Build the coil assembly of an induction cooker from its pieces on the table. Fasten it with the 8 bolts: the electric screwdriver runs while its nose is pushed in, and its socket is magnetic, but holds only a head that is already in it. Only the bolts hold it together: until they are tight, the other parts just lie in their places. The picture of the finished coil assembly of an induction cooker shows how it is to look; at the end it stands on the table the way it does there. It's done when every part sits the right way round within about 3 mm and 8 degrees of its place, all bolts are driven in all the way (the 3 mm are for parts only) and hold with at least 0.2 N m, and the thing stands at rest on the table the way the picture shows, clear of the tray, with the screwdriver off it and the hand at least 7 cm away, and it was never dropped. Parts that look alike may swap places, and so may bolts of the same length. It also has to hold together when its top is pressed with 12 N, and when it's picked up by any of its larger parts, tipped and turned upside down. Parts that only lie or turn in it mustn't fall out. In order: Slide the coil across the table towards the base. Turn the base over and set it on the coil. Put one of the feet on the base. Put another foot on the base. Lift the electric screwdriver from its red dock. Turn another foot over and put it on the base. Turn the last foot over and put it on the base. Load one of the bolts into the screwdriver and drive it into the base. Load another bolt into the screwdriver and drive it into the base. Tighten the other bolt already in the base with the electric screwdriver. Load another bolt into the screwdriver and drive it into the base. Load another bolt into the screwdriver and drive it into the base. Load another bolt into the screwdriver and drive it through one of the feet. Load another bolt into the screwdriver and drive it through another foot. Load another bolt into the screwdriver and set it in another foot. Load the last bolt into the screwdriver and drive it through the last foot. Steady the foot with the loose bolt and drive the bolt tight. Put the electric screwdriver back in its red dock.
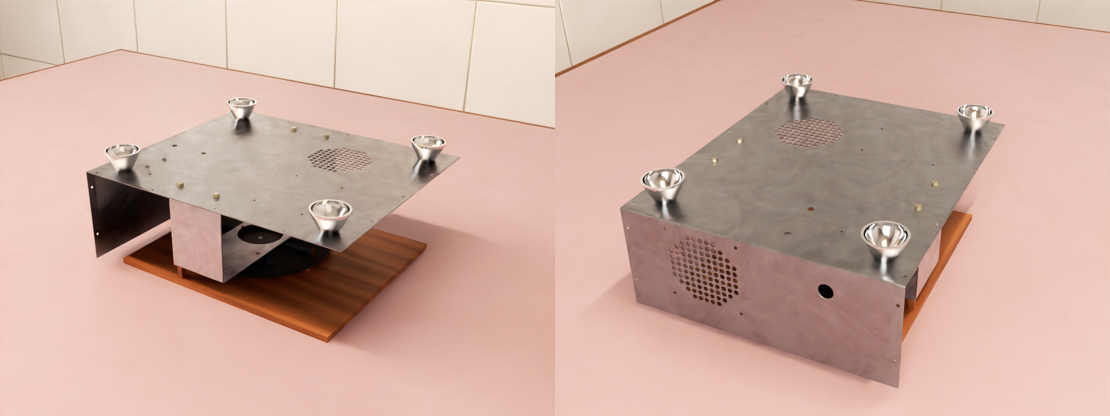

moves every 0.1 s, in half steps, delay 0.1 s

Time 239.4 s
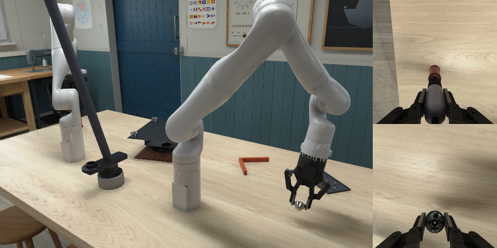C518 R581632458479597491592517465034e549499435 L332607700500600500580500439031e355488635

R433482578518438511500
R432480577518440511500e497498500
R432482577519442513500
R432484579519444513500
R432484579519448513500
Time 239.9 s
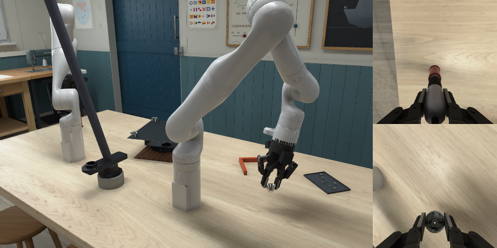C518 R563628479474596493593527523034e549498437 L332607700500600500579500439031e355488635

R432482577518450514500
R434484575519454516500e537522507
R435484577521456515500
R434484580521460515500
R433482581521462515500
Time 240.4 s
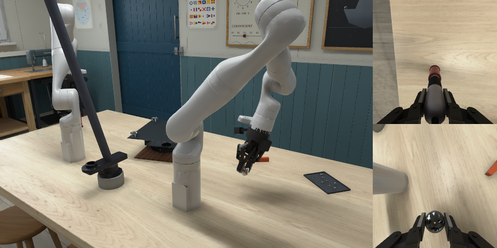C518 R545623500465594496569529566034e558502442 L332607700500600500579500439031e355488635

R433480581521464515500
R432480579521468515500
R432482579519470516500e563538546
R433484581520474518500
R433484581520476518500
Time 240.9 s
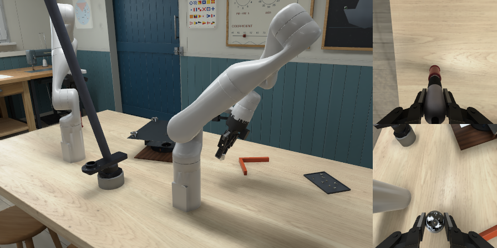C518 R526618521454589499541522588034e573510455 L332607700500600500579500439031e355488635

R432484579520478518500
R432482579519482516500
R432480579517486517500
R432480579517488517500
R432480577517490520500
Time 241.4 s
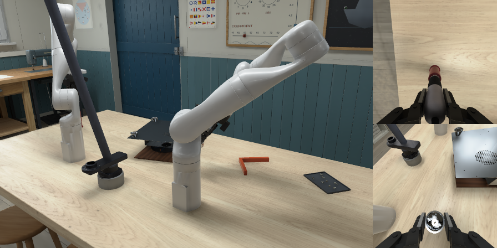C518 R506613544440580504520510597034e585519475 L332607700500600500579500439031e355488635

R433478578514492519500
R433480578514494519500
R440486573513496518500
R450496561509498516500
R466506545507500513500
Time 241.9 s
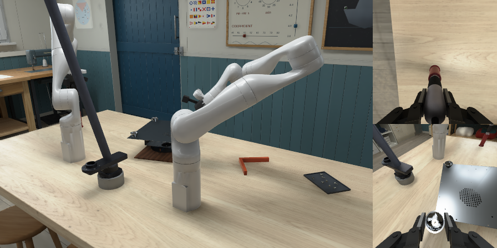C518 R490609562428569507513502599034e591531496 L332607700500600500579500439031e355488635

R480514527505502506500
R492516513504502502500
R498514504
hold
hold
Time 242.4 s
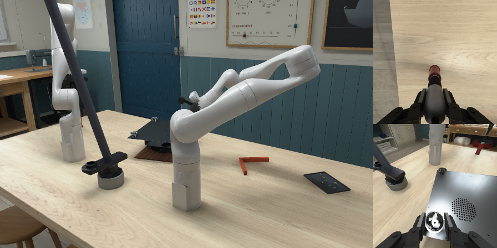C518 R486612567425566509512500599034e592535500 L332607700500600500579500439031e355488635

hold
hold
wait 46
R500506500
R499512498
R496518498
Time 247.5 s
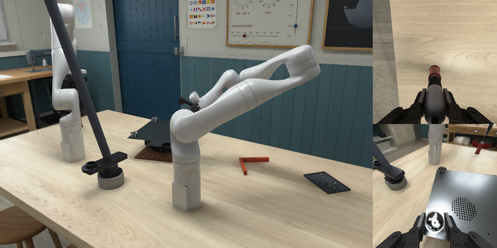C518 R486613567425566509513500599034e593536500 L332607700500600500579500439031e355488635

R493520497
R493518497
R496514498
R502510499
hold
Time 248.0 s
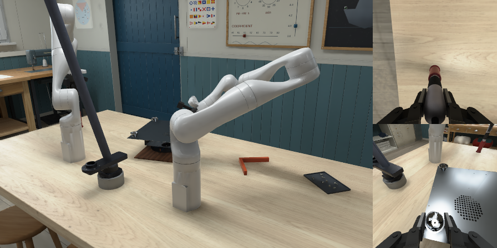C518 R485617566425566509513500599034e593538502 L332607700500600500579500439031e355488635

R500502500
hold
R500500500
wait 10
R500500500500500500515
R500500500500500500514
hold
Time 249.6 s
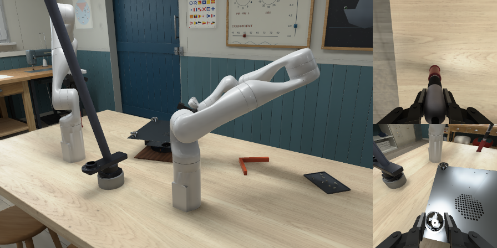C518 R485618566425566509513500599035e593538502 L332607700500600500579500439031e355488635

hold
hold
hold
hold
R500496500
R500492500500500500503
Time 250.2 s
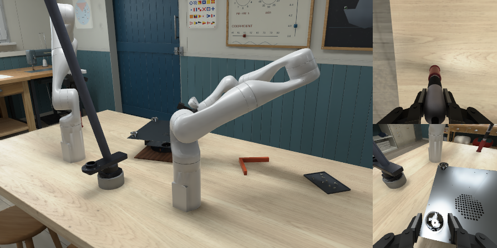C518 R485617566425566509513500599048e593538502 L332607700500600500579500439031e355488635

R500484500500500500503
R500476500500500500495
R510470497494504499500
R524470492490510497496
R545478484484516495500
